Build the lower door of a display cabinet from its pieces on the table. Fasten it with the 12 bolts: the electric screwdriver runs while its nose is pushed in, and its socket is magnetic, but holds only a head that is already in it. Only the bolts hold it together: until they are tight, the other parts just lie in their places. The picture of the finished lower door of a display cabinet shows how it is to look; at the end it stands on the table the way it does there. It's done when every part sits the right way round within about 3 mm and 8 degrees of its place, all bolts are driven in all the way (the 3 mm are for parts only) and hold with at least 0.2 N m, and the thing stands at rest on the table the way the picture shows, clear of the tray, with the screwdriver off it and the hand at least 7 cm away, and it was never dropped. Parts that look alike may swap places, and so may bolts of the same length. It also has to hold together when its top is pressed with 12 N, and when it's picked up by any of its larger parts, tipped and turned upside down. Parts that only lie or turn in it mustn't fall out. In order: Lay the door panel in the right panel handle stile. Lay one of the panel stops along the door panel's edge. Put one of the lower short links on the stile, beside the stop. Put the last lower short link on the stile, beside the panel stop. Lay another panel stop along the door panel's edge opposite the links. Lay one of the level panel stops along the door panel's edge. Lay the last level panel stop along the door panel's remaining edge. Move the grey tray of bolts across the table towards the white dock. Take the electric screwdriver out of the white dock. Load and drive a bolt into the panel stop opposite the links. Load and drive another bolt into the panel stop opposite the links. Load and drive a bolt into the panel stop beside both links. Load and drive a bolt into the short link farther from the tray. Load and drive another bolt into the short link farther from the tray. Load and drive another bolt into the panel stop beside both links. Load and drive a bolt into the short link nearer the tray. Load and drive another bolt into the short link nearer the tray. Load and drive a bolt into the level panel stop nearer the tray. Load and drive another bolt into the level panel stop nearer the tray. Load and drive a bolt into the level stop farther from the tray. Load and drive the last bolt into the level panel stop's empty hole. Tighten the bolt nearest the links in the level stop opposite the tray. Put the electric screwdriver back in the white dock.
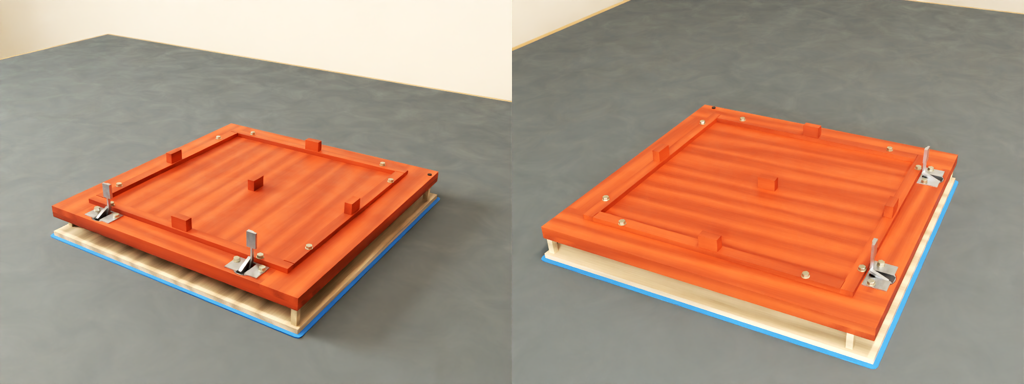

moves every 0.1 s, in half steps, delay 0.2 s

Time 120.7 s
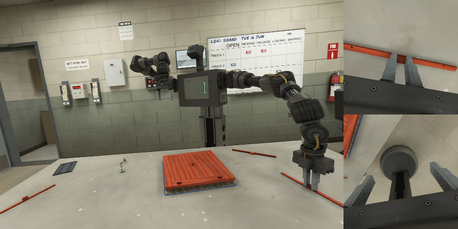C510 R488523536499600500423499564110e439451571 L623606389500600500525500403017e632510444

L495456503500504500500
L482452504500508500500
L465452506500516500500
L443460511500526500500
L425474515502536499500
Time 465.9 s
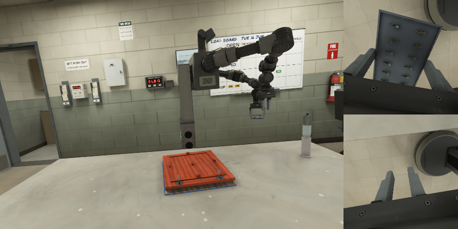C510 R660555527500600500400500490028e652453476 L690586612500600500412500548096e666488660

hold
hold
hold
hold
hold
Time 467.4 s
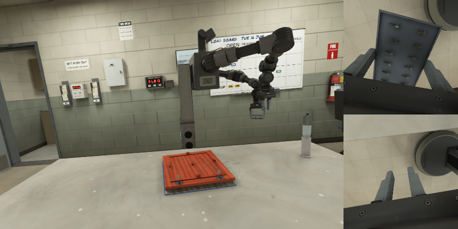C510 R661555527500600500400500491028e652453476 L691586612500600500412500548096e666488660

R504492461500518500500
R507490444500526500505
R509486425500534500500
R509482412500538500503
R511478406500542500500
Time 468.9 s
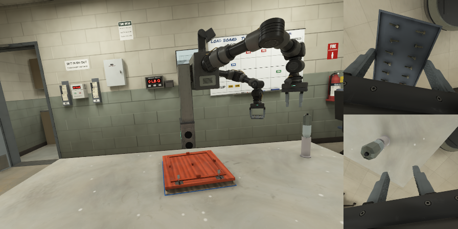C510 R668543471500600500431500572047e618451445 L691586612500600500412500548096e666488660

R508486438497528499504
R506490457499520498500
R504494471500512500500
R500498487500506500500
R498500496497502499497
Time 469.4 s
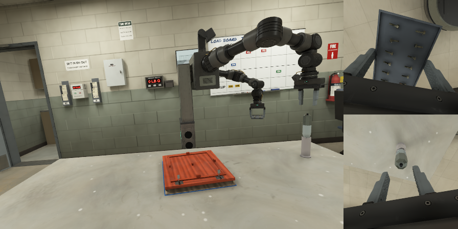C510 R671539452500600500455500590051e614451443 L691586612500600500412500548096e666488660

hold
R498498501500500500500
hold
hold
hold
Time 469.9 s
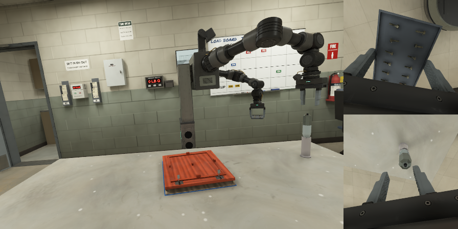C510 R671539451500600500457500590048e614451443 L691586612500600500412500548096e666488660

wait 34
R498500501500502500500
R499504503500510500500
R502512508500520500500
R502520513500530500500
R501530515500534500500
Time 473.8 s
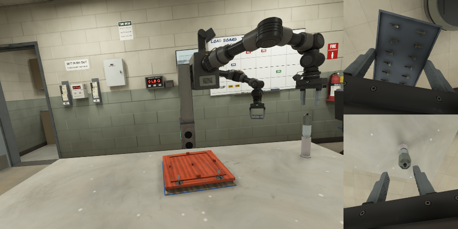C510 R672540452499600500464500593048e615451444 L691586612500600500412500548096e666488660

R499540512499528498500
R497550508499518498500
R497560504500508500500
R496564502
R496564502
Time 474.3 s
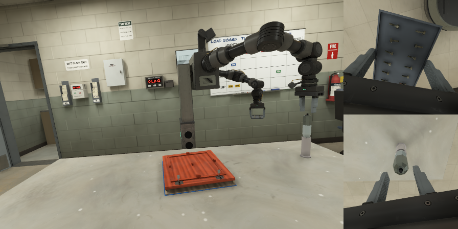C510 R672550454500600499483500599048e617455444 L691586612500600500412500548096e666488660

R496560502
R496552500
R497538499
R500524500
R502512499499500498460
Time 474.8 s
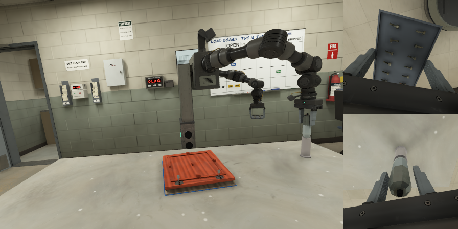C510 R671565454499600500483500599048e620463446 L691586612500600500412500548096e666488660

R500506500499502498460
R498500501500500500460
R498498501500500500490
R498498501500500500490
R496498502500500500490
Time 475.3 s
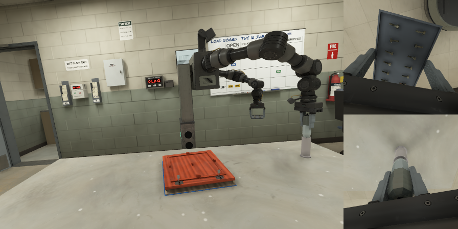C510 R672568454500600499484501599034e621465446 L691586612500600500412500548096e666488660

hold
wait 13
R498496501
R498492501
R497482499
R497466499
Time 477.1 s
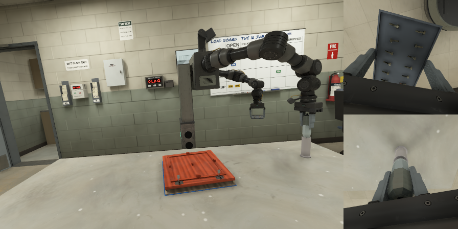C510 R672568454500600499484501599034e621465446 L691586612500600500412500548096e666488660

R498448501
R499432503
R497422504
R497418504
R499414503
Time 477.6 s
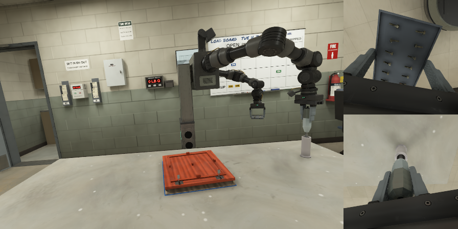C510 R672555454500600499484501599034e618459444 L691586612500600500412500548096e666488660

R500416500
R499428498
R497450499
R497468499
hold
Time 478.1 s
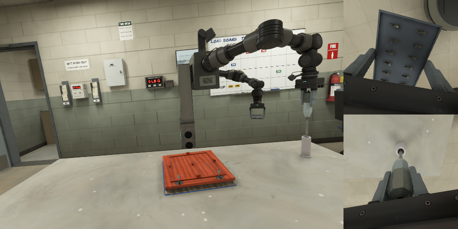C510 R672537454500600499484500599034e615452443 L691586612500600500412500548096e666488659

hold
hold
hold
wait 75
R500496504 L496490500
R505496511500498500500 L493484499
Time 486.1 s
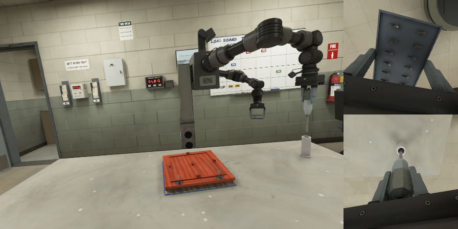C510 R672535454499600499484501599034e615452443 L691586612500600500412500548096e666488660

R515496522500496500500 L488474499
R526494536502492499500 L484462499
R540494552501490497500 L479456499
R553496566499486498500 L479452499
R562498575498484501500e574486553 L482456500
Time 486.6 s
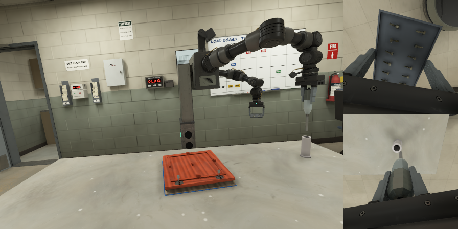C510 R677535461500600500479500598034e621451447 L688580611500600500412500548096e667484662

R566496579500484500500 L487464500
R565492582500484500500 L491476500
R564492583499484498500 L494486501
R563494581499484498500
R565494577502484499500
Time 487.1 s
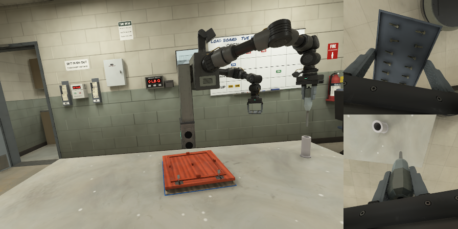C510 R693535479499600499466500594034e636449459 L685574611500600500412500548096e667481664

R563496572502484499500
R553496561499486498500
R538496548499490498500
R526494532499494498500
R514494520500496500500
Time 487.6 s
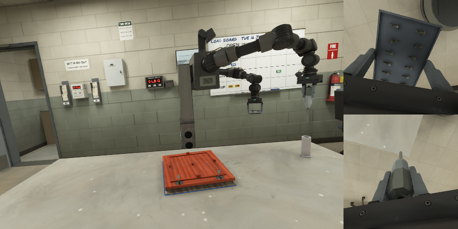C510 R709535498500600500454500589034e653449480 L685574611500600500412500548096e667480664

R504496509
hold
hold
hold
hold
hold
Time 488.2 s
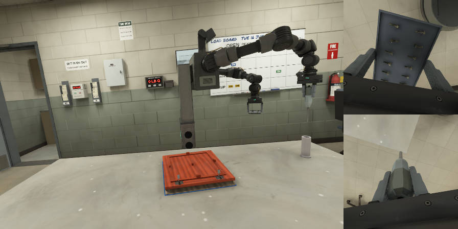C510 R712535501499600500452500588034e655449484 L685574611500600500412500548096e667480664

hold
R496496497 L499492498 B500500497
R495496494 L499492494 B500500494
R490496487500502500500 L499492489500502500500 B500500490
R488496484 L498492487500504500500 B500500488
R487494482502504499500 L498492486 B500500485
R487494486 L498494487500502500500 B500500483
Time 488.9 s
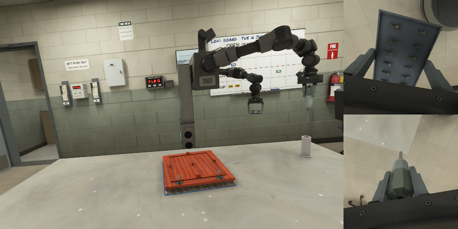C510 R710535497499600499454500589034e653449481 L685574608500600500413500549096e668480661

R488494488499502498500 L499494489500502500500 B500500480
R489496490500502500500e492492493 L498494492 B500500479
R492496493500502500500 L498492492499502498500 B500500478
R493496494 L497492495 B500500477
R494494496 L498492496500502500500 B500500477
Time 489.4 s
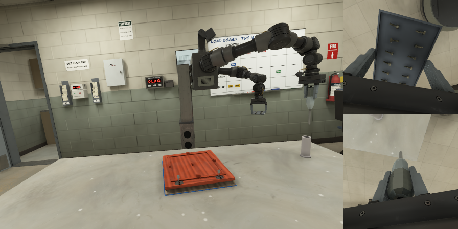C510 R699535482500600500463500593034e640448470 L686574595500600500418500558096e673481648

B500500478
R498496501 B500500479
R500496504 B500500480
R501496506 L498492505 B500500481
R503496507 L499492507499498498500 B500500483
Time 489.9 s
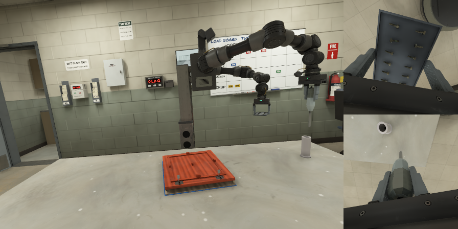C510 R689535470500600500471500596034e630448463 L686574584500600500424500565096e678481638

R504496509 L500492509 B500500486
R508494512500498500500 L499494512500498500500 B500500489
R510494515500496500500 L501494515 B500500492
R512496516 L501494515500496500500
R512496516500496500500 L501492515
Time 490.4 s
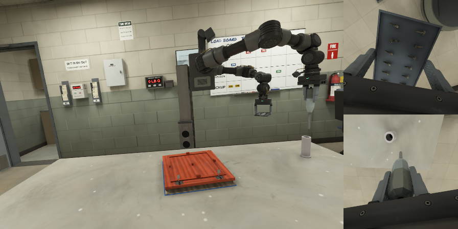C510 R684535465500600500475500597034e625448461 L685573578500600500427501568096e680481634

R511496515 L498492514500496500500
R505496511 L499494512
R501496506
hold
hold
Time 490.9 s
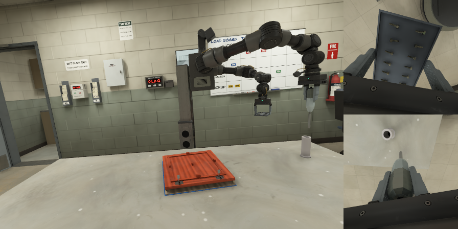C510 R686535467499600500474500596034e627449464 L685573581500600500425500567096e681481636

L498492501
R498496501
hold
hold
hold
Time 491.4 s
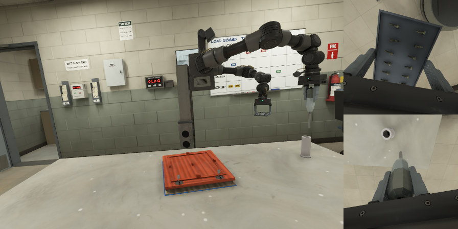C510 R687535468500600500474500596034e628449464 L685574581500600500425500567096e681481637

hold
B503500500
B513500500
B527500500
B540500500
B546500499
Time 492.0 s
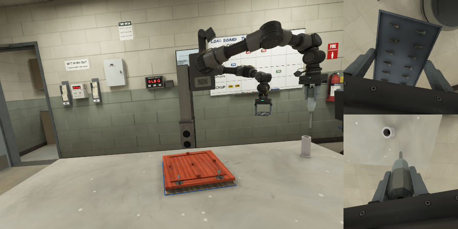C510 R691534467500600500474500596034e633449463 L689573580501600500425501567096e686481635

B546500499
B538500500
B524500500
B509500498
R472486502 L480486500 B501500493
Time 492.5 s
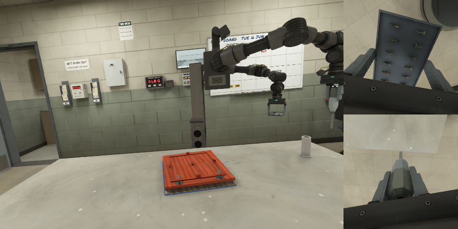C510 R713536461499600500474499596034e651449458 L712574575499600500425499567096e704481631

R459484493501504497500 L476484491499504498500 B499500485
R450488479501506497500 L474486479499506498500 B499500476
R451494468499508498500 L482490467501508497500 B499500467
R462502463500508500500 L496496460502508499500 B499500458
R476508463501508502500 L506502457501508502500 B500500451
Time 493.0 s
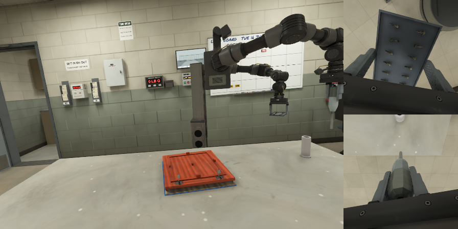C510 R696533449501600500484500599034e638448448 L707572563501600500433501574096e708480618

R478510468501508502500 L505504464501506502500 B501500445
R469500477501506502500 L495496471500506500500 B501500439
R455490484500506500500 L483488477499506498500 B500500431
R450488488499506498500 L474486479498506496500 B500500427
R455492490499506498500 L478488482499506498500 B500500423
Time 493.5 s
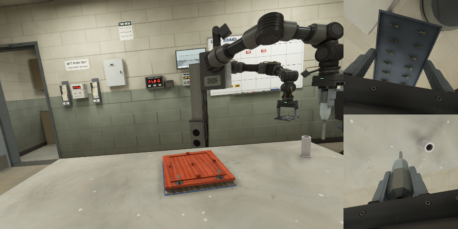C510 R657535421499600501512499599034e599449435 L698574527499600500456499590096e707480582

R470496492500506500500 L488492484498506501500 B500500420
R483498497 L497496488 B500500420
R489496501 L495494494 B500500417
R488492503 L492492497499502498500 B500500417
B500500419
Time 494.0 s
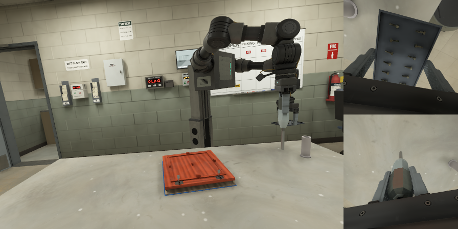C510 R597535406499600501544499590034e546449436 L671574491499600500488500599096e696480542

R495494504 B500500419
R505496502 L503492505500498500500 B500500422
R514496502 L511494508 B500500427
R522494500498498501500 L516494510500496500500 B500500432
R529494500498496501500 L519492511 B500500437
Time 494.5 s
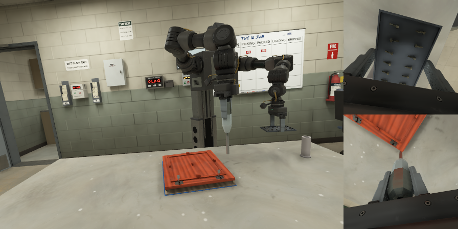C510 R548535408500600501566499575034e511449449 L642573471500600500515500599096e681480515

R531494496500494500500 L519492513500496500500 B500500444
R534496493500494500500 L524492513500494500500 B500500451
R540496490500494500500 L530494512500492500500 B500500459
R543494488500494500500 L532494511501494502500 B500500467
R547494487498492501500 L535494512501492502500 B500500476
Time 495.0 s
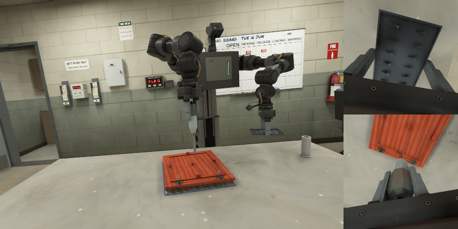C510 R517535417500600500578500562034e488449465 L622573463500600500532500595096e668480496

R549494486498492501500 L535494514500492500500 B500500484
R550494485500492500500 L538494515499492498500
R549494486500492500500 L535494512498492501500
R541496487500494500500 L529494510
R528496493498496501500 L521494508500496500500
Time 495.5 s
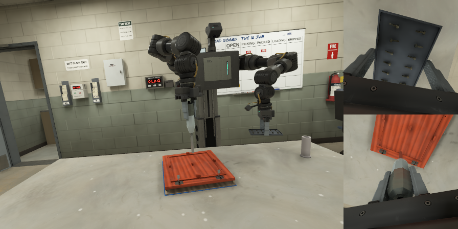C510 R519535416500600501578499563034e491449468 L623573463500600500531500595096e671481491

R513496498 L510492506
R501496502
hold
hold
hold
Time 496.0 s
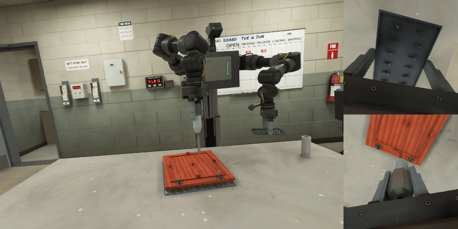C510 R523535415500600500576500565034e495449467 L626573464500600500529500596096e674481492

hold
hold
hold
hold
hold
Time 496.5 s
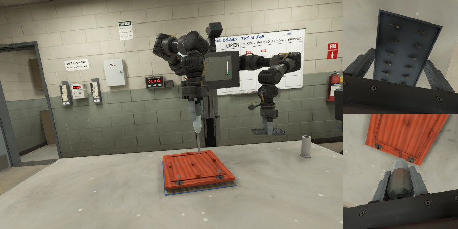C510 R524535415500600500576500565034e495449467 L626574464500600500529500596096e674481492

hold
hold
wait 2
L497496504
L492500506500498500500
L481508511500494500500
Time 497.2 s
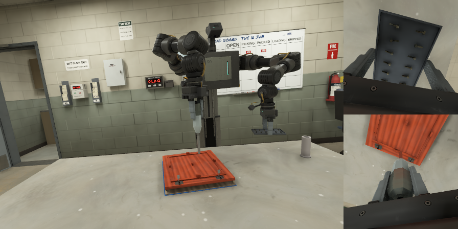C510 R523535415500600500576500565034e495449467 L626574464500600500529500596096e674481492

L470516516500492500500
L460526523500490500500
L447536529500488500500
L439544531498486501500
L436548533498484501500
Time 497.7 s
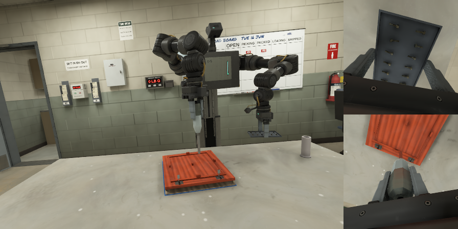C510 R524535415500600500576500565034e495449467 L620578467500600500524500597096e670485491

L438548532500484500500
L442548532500486500500
L449546528500488500500
L462546522500490500500
L475542516500492500500
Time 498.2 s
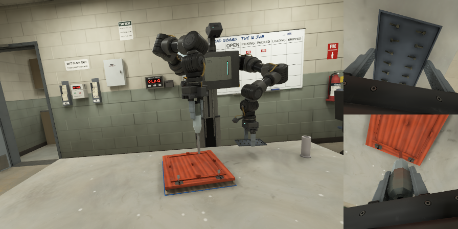C510 R523535415500600500576500565034e495449467 L603594475500600500509500600096e654499493

L487538510
L494526505
L499516503
L499508503
hold
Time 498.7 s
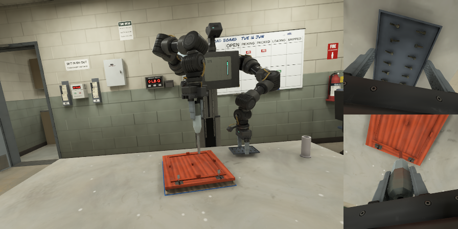C510 R523535415500600500576500565034e495449467 L598605478500600500505500600096e648506496

hold
hold
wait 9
L501496502
L501500502
L503504501
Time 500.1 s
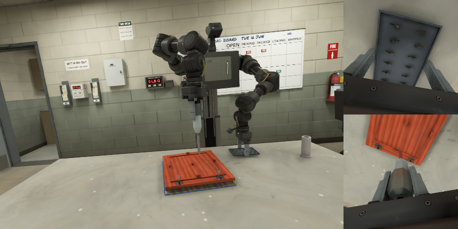C510 R523535415500600500576500565034e495449467 L598606478500600500505500600096e648506496

L501504502
L501502502
L501502502
L503502501498498501500
L502504504
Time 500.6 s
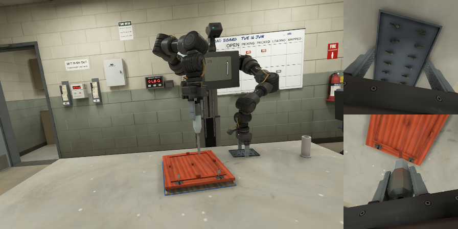C510 R523535415500600500576500565034e495449467 L599608478500600500505500600096e647508497

L501494502500500500500
hold
hold
hold
hold
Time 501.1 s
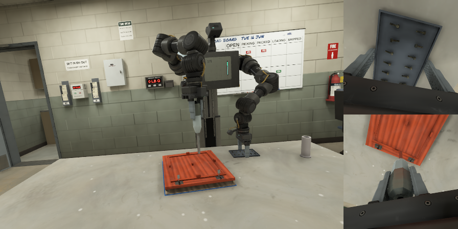C510 R523535415500600500576500565034e495449467 L599609478500600500504500600096e648508497

hold
hold
hold
hold
L499498503500500500514
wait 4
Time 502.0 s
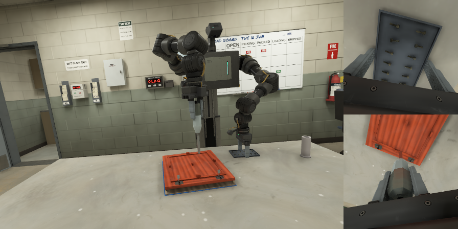C510 R523535415500600500576500565034e495449467 L599608478500600500505500600110e647508497

hold
hold
L503496501
L503492501
L500480500
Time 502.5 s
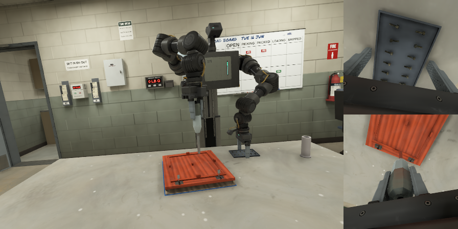C510 R523535415500600500576500565034e495449467 L599608478500600500505500600110e648508497

L498468501
L492454502
L487446502
L483442501
L483444501
